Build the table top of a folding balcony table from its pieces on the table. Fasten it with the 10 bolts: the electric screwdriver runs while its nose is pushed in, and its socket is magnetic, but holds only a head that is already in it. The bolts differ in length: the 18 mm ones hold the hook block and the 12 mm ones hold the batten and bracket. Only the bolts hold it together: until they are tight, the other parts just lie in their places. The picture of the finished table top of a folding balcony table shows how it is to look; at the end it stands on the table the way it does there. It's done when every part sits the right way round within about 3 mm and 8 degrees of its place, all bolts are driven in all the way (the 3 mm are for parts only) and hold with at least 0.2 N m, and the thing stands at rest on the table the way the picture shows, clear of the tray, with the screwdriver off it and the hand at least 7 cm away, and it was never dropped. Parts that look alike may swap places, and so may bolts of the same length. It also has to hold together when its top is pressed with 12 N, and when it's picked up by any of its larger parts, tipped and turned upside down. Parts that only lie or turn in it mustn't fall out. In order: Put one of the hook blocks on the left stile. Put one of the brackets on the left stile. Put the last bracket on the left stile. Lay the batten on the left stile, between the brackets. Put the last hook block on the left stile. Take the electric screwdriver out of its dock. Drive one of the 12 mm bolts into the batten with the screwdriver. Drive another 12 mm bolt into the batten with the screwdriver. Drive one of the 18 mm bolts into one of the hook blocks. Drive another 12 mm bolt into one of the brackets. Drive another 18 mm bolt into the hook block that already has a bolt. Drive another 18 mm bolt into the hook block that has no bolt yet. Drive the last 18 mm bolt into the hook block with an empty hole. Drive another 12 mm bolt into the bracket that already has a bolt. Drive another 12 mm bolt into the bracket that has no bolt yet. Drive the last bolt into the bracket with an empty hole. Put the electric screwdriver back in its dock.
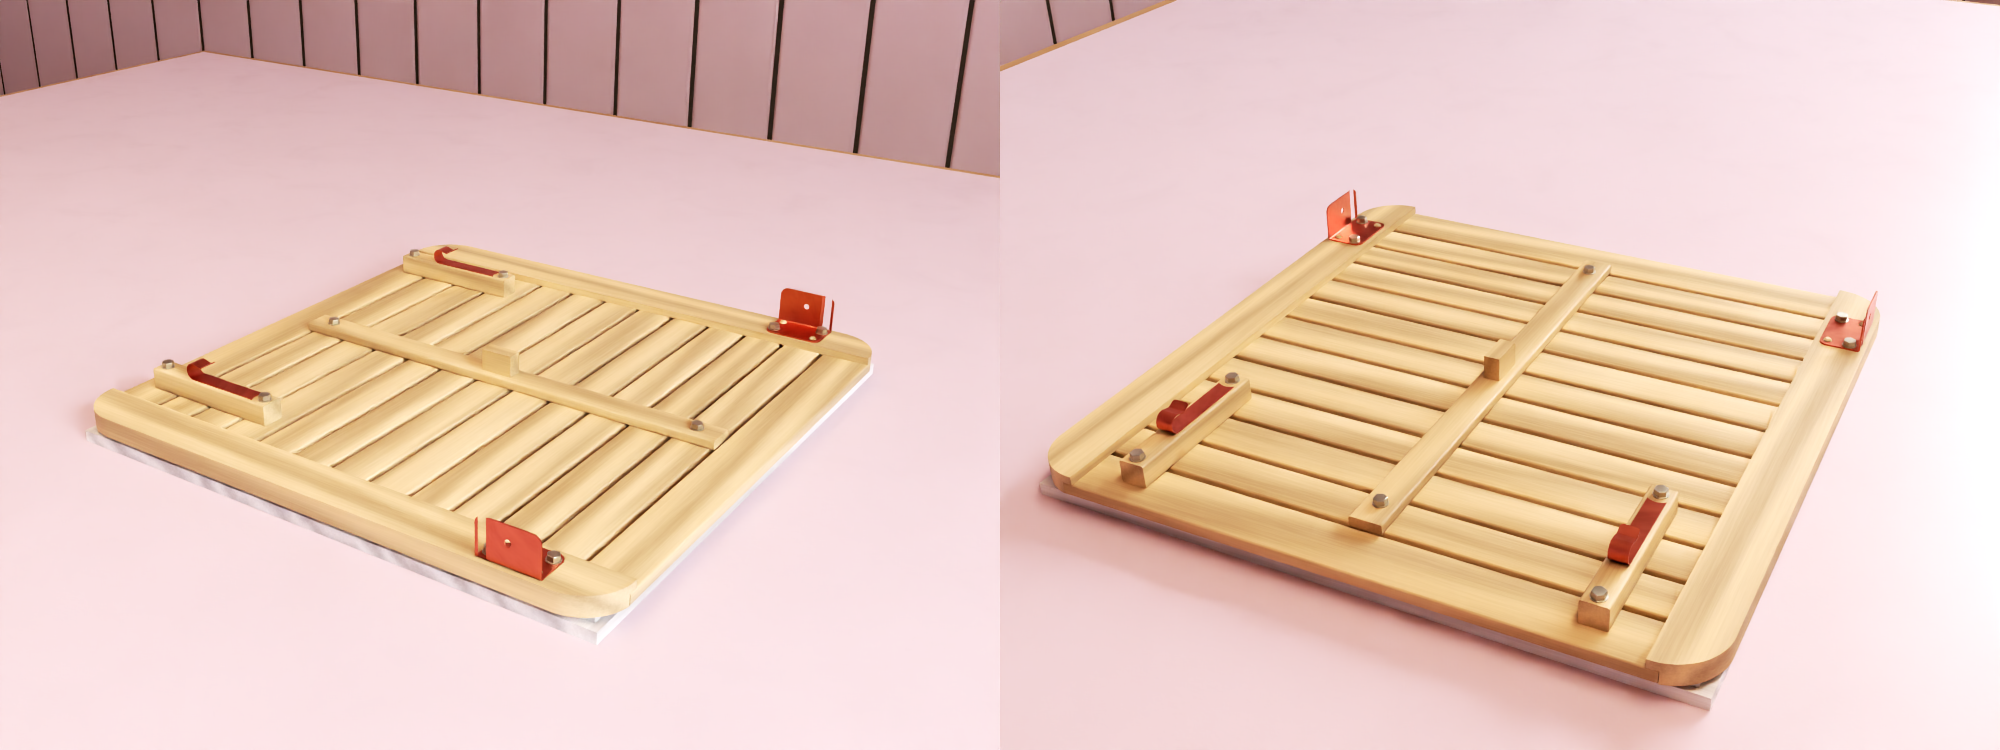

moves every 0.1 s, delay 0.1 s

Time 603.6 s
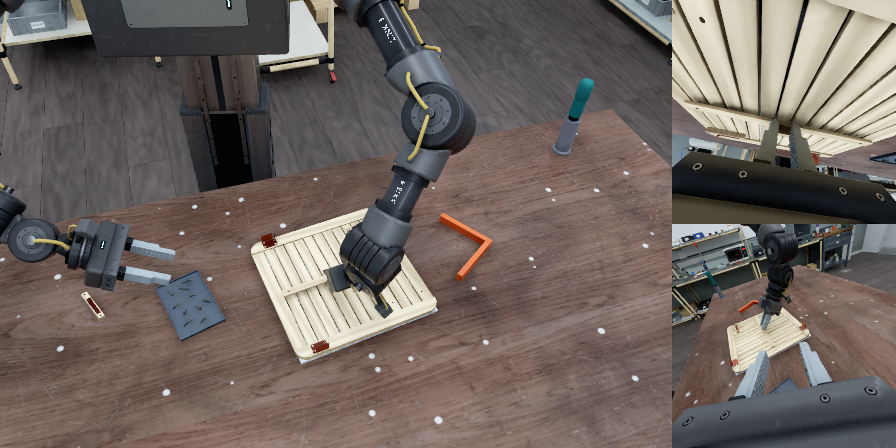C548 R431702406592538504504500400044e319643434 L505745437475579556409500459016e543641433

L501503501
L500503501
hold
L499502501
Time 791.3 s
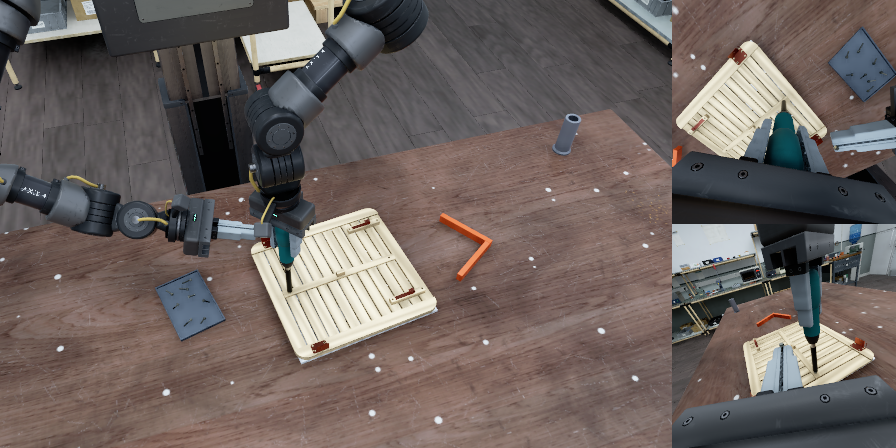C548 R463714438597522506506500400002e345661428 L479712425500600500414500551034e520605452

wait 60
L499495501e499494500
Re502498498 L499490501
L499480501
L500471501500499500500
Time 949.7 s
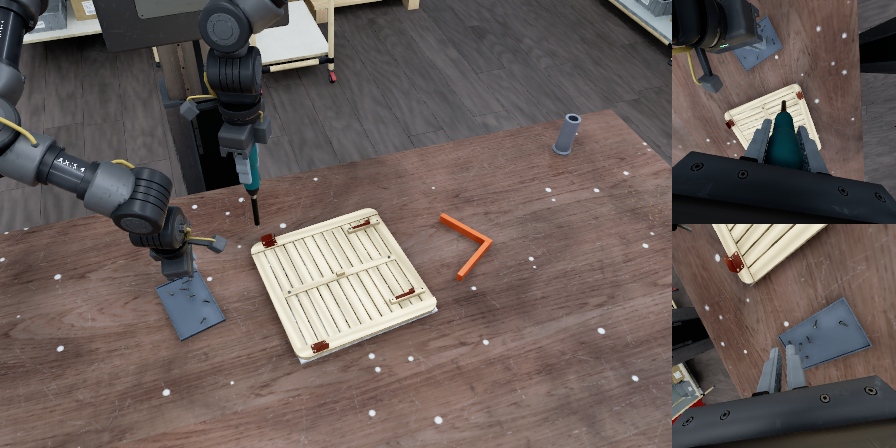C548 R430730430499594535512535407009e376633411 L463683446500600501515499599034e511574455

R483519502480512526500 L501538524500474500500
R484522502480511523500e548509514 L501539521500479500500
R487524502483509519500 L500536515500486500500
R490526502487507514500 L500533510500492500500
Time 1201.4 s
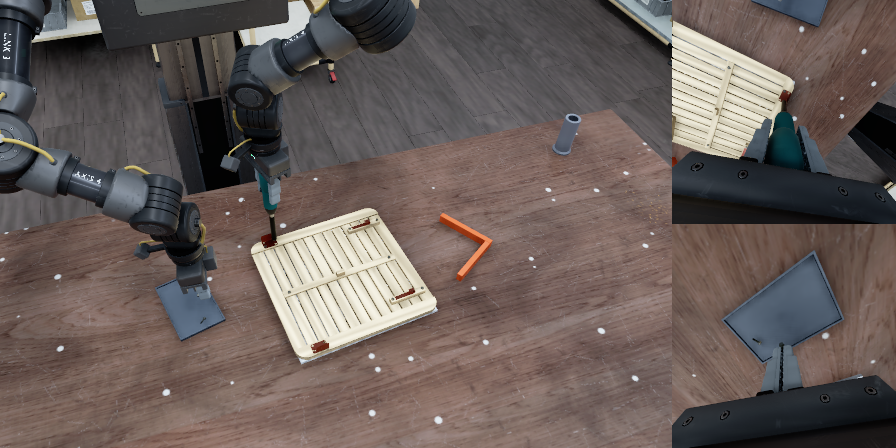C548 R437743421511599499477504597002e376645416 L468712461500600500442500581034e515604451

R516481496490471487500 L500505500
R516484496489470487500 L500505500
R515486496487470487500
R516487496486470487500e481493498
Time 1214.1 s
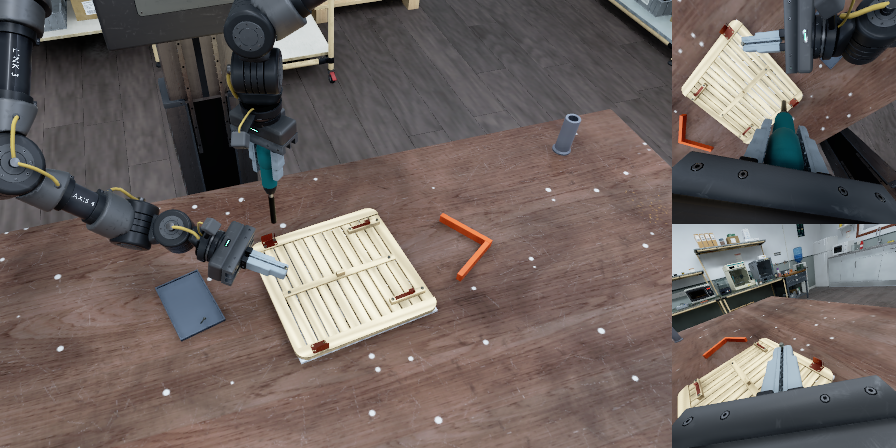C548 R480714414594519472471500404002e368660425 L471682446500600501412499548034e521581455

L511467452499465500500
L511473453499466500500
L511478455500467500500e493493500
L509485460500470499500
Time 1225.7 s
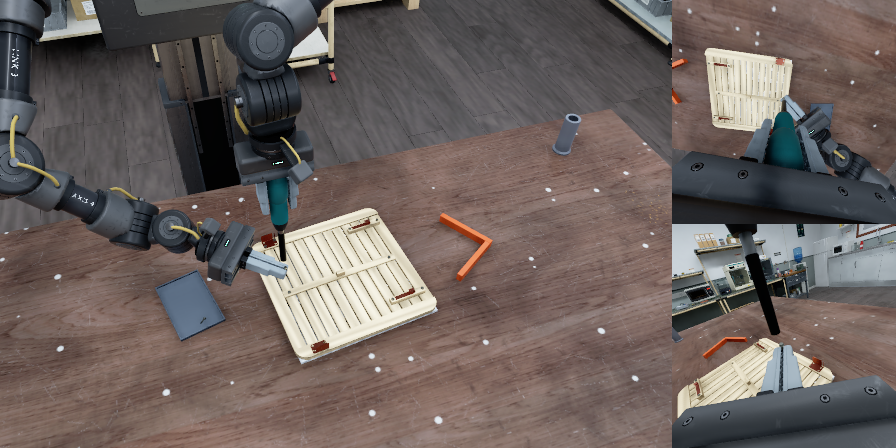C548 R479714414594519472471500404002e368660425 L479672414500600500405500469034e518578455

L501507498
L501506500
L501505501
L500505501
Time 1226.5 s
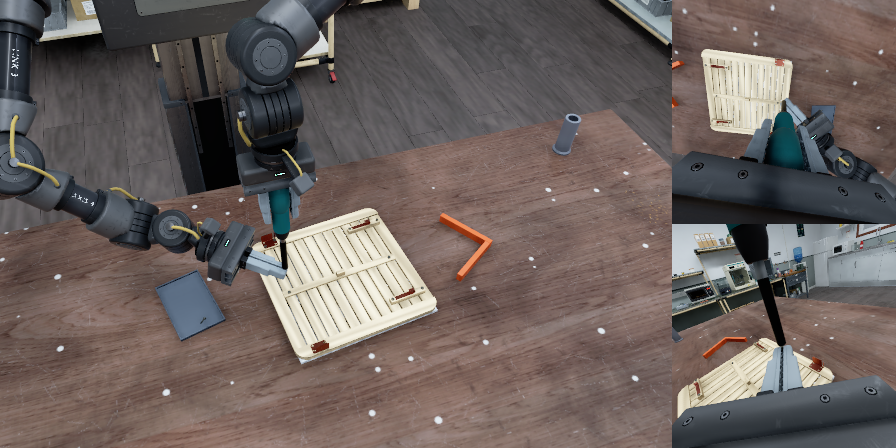C548 R479714414594519472471500404002e368660425 L479676413500600500404500471034e518582454

L500500501500528500500
L500500501500536500500
L500500501500542500500e493488501
L500500501500545500500
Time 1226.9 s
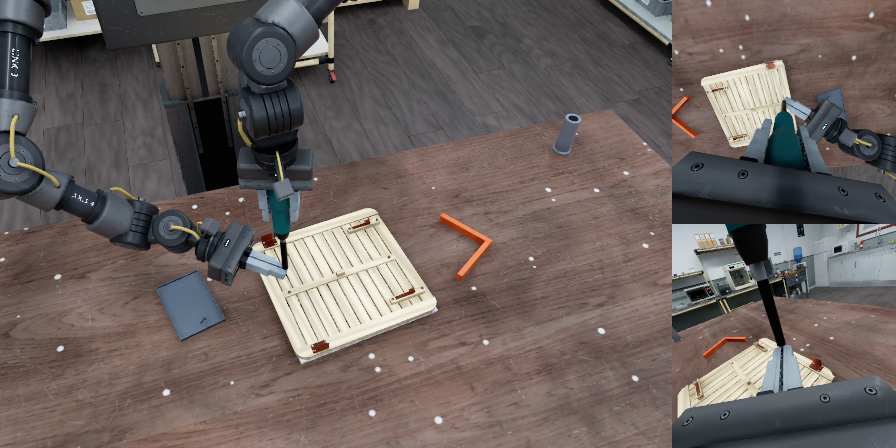C548 R480714413594519472471500404002e368660425 L479677413500600500400500509034e517580454

L499499501500546500500
L499499501500546499500
L499499501500546499500
L500499500500546500500e495495501
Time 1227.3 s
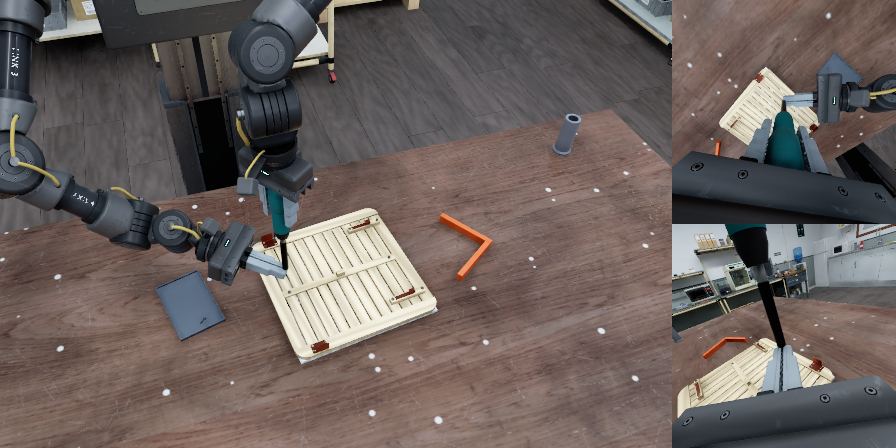C548 R480714413594519472471500404002e368659425 L479677413500600500429500570034e514575455

L500499501501546500500
L500499500501545500500e500501500
L500499501500545500500
L500499501500543500500e502501500
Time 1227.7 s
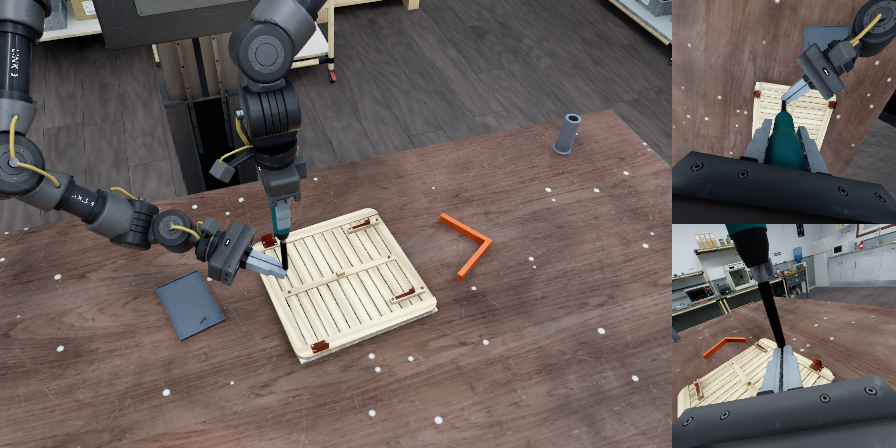C548 R480714413594519472471500404002e368660425 L479677413500600500474500597034e513574455

L500499501500543500500e501501500
L500500501501534500500
L500500500500514500500
L500501500500496500500
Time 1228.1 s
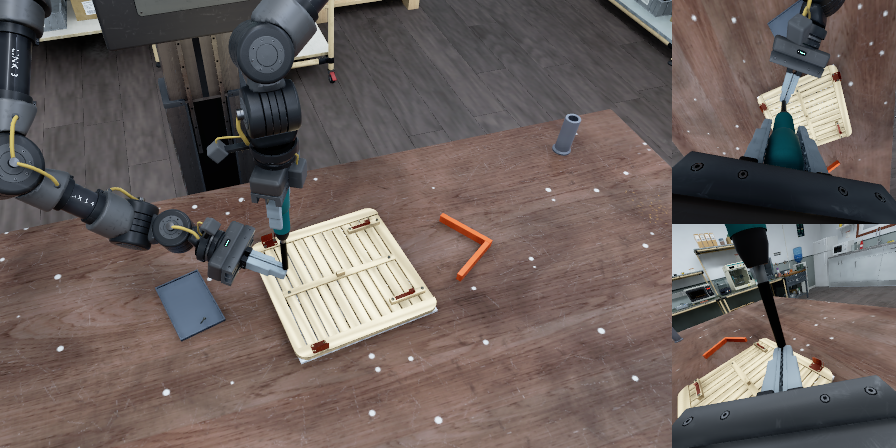C548 R480714414594519472471500404002e368660425 L479677414500600500524500597034e513574455

L500500500500489500500
L500499501500491500500
L500498501
L500497501
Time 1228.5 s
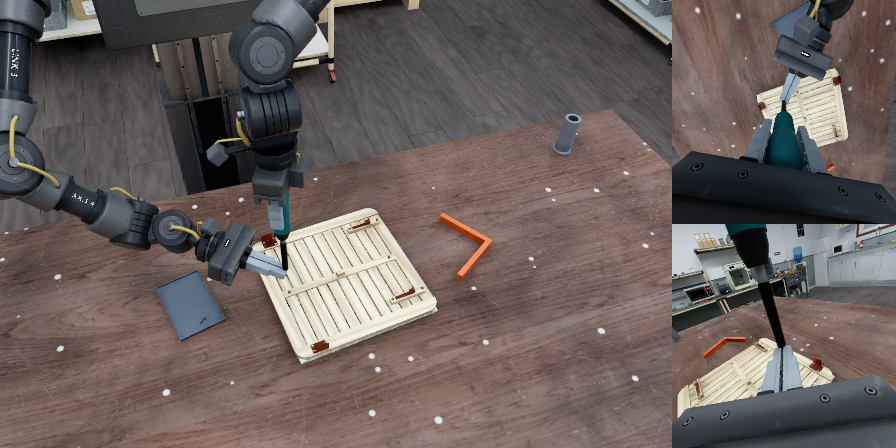C548 R480714413594519472471500404002e368660425 L479677413500600500513500599034e514575455

hold
L499498500
hold
hold
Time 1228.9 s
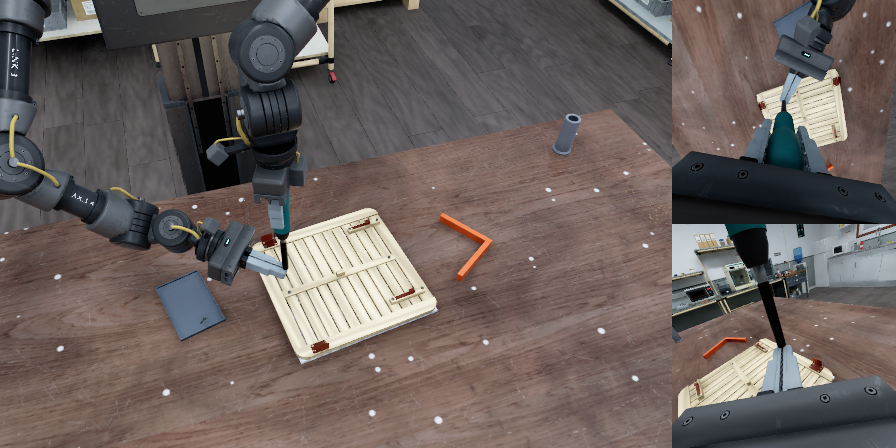C548 R480714413594519472471500404002e368660425 L479677414500600500513500599034e514575455

hold
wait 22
R500500501500500500515
R500500500500500500508
hold
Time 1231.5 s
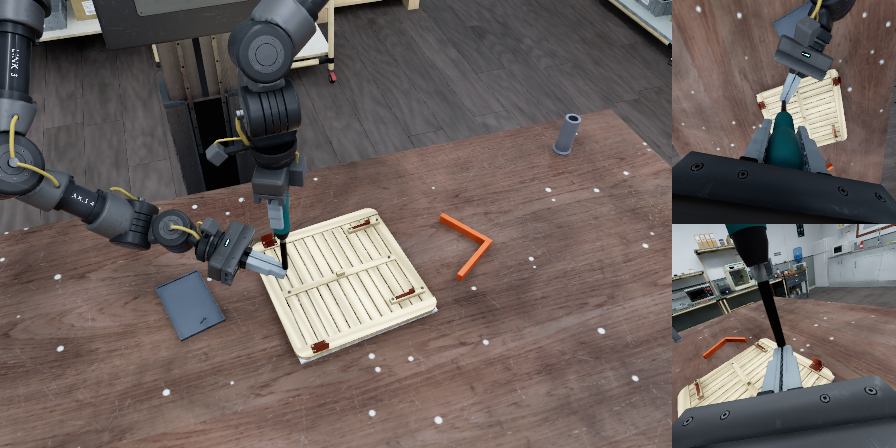C548 R479714414594519472471500404003e368660425 L479677413500600500513500599034e514575455

R500500500
hold
hold
R498500501
R492500503
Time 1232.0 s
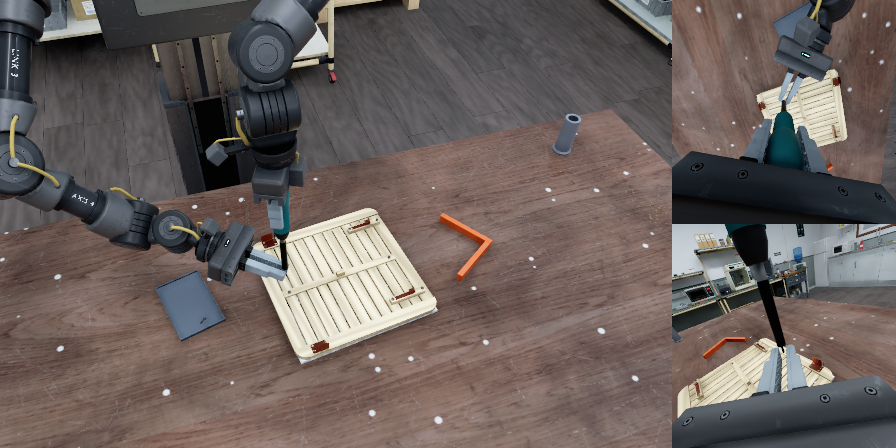C548 R480714413594519472471500404009e368660425 L479677413500600500513500599034e514575455

R486500503 L501498500
R480500503499500501500 L501495499500498500500
R479501500497500503500 L504494497500495500500
R479504495493501509500e480494498 L508499492500490500500
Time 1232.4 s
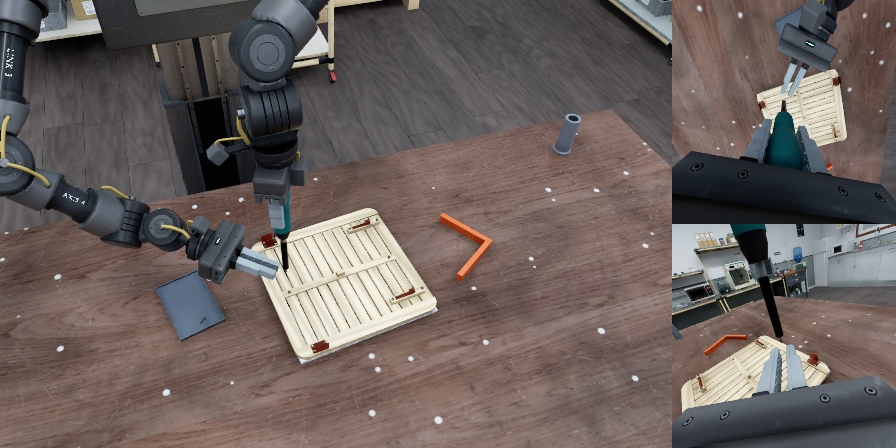C548 R473715414594520472471498404009e362659424 L479676413500600500510500599034e514574455

R480506491489502515500 L514506487500484500500
R481508489485502522500 L520515481500479500500
R482508490482501527500 L523522478499475500500
R483509491482500530500 L526530474499472500500
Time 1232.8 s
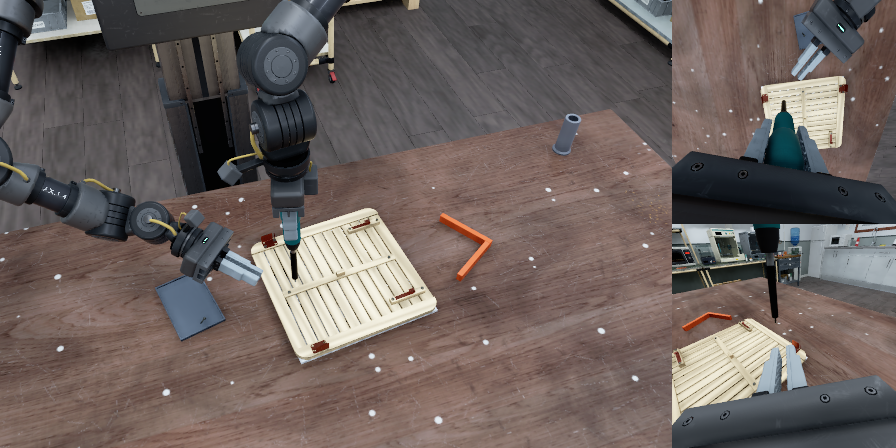C548 R466717411587535465472478407009e358655423 L485679408500600501489499599034e515578454

R484509492483499530500 L526537474499471500500e500546491
R484510493484497531500e507480489 L524540477500474500500
R485510494486495531500 L520541482500479500500
R485511495487494532500 L514538488499486499500
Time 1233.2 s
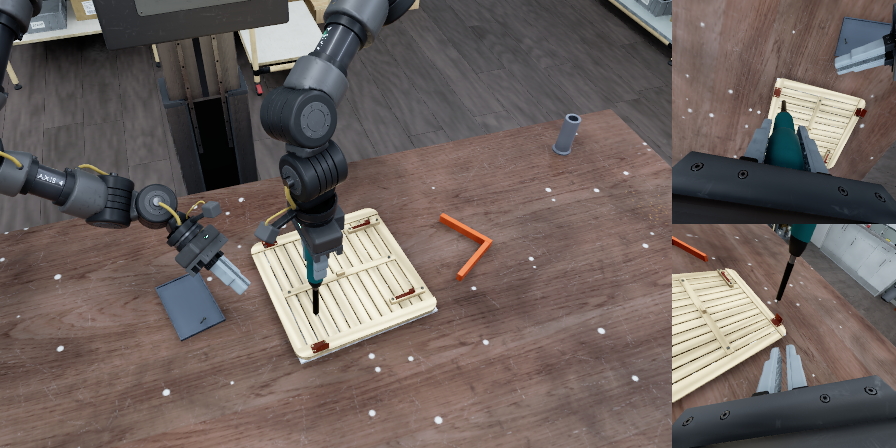C548 R459721408567560456493446416009e361644416 L495695397499600501452499588034e514598451

R485510495489493532500 L507533494499492499500e493534498
R485511496490492533500 L503526498
R484511496492492533500 L501519500
R484512497494491533500 L500513500
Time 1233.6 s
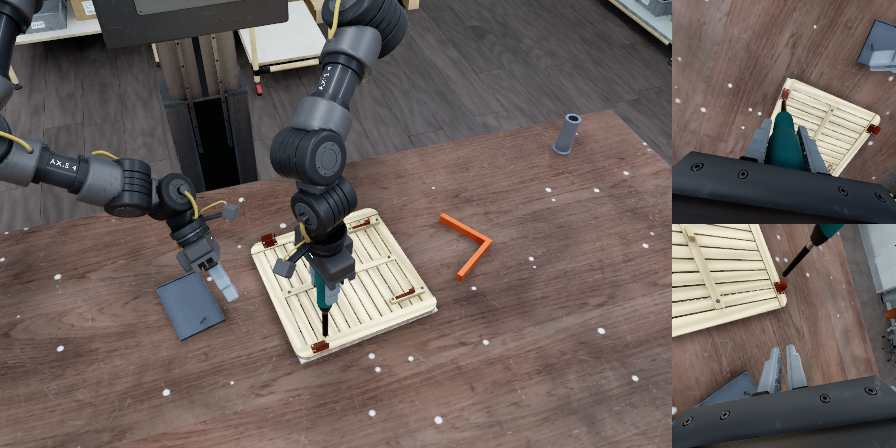C548 R454725406546575452522439424009e369638413 L497706396500600500446500584034e512607450

R483511497495490534500 L499508501
R483512498497489534500
R482514500499489534500 L500500501
R482515501502489533500
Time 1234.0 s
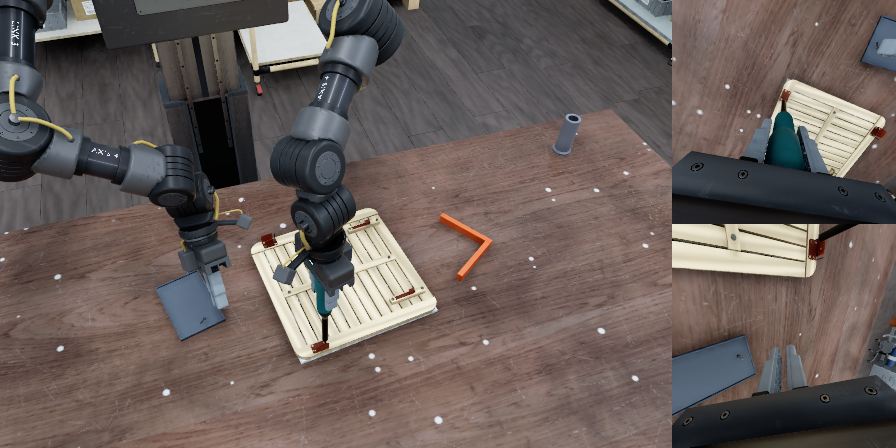C548 R447730405514586452561454435009e389635414 L497709396500600500446500584034e511611450

R481517503504489533500e551500515
R480520505505489532500
R479522507505490528500
R479523510505493521500
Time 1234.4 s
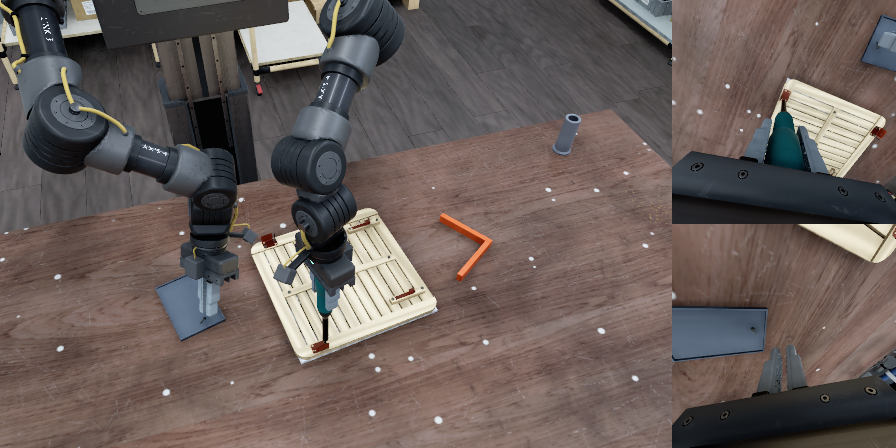C548 R441736406488589455581483444009e402636418 L497709396500600500446500584034e511611450

R482523510504496514500
R488521507503498508500
R494517504
R499512503
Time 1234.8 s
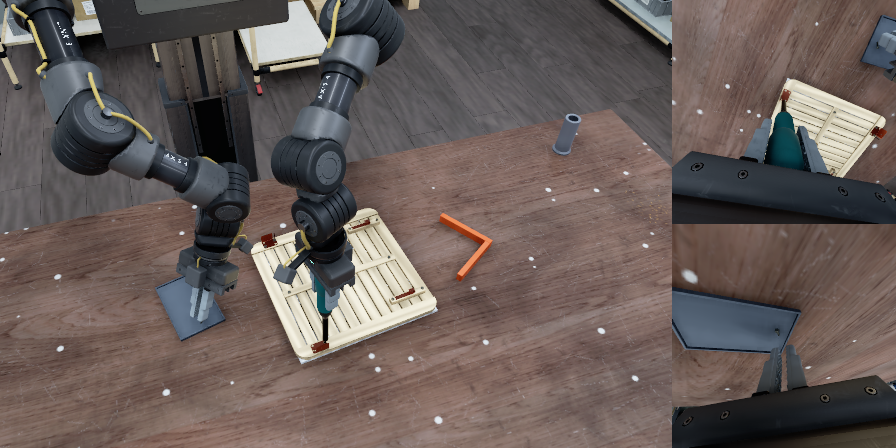C548 R435745408475588459586500448009e409642424 L497709396500600500446500584034e511611450

R500508502e498509503
hold
hold
hold
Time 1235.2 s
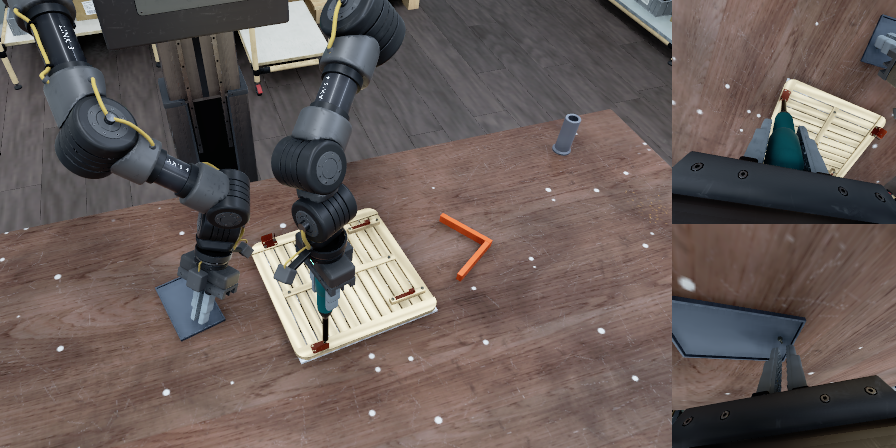C548 R434748409475588459586500448009e409645425 L497709396500600500446500584034e511611450

hold
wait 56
R500501500
R500504500 L499500502
R500506500 L499503503
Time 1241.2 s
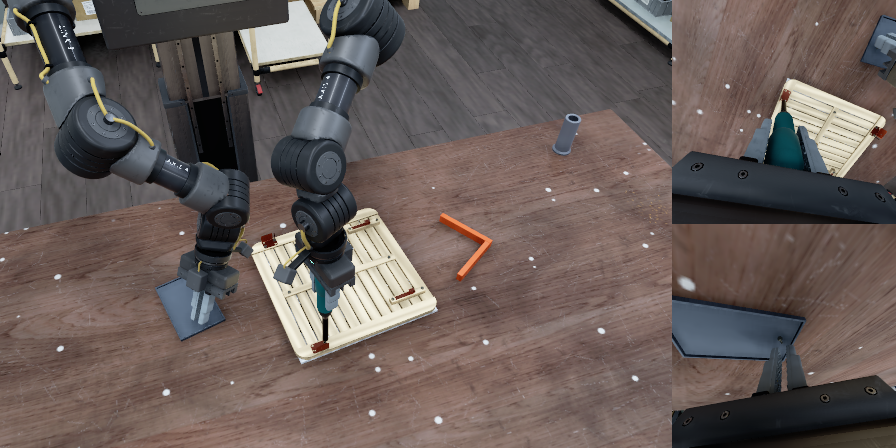C548 R435748409475588459586500448009e409645426 L497709396500600500446500584034e511611450

R499506500 L499505503
R499504500 L499506502
R500503500 L499504501
R500502500500500500503 L499505501
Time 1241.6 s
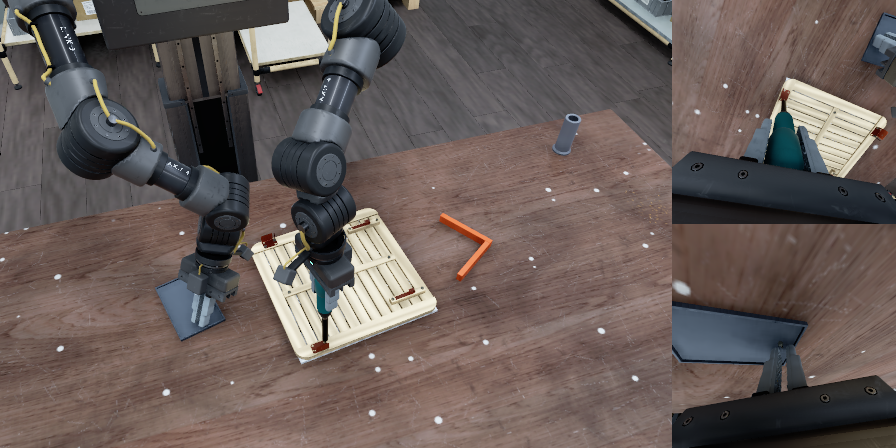C548 R434750409475588459586500448009e409646426 L497710396500600500446500584034e512611450

R500502500500500500503 L499506501
R500501500500500500503 L500506501
R500500500500500500496 L500505500
R501500500
